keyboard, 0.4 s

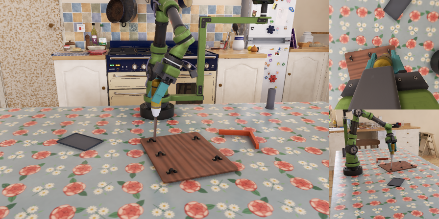R -34 244 898, -45 89 -10, -31 -5 95, 41. Camera 433, 0 31 95, 100 -1 0

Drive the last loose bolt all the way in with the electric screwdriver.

> d4 f6 s8 i4 j2 x40
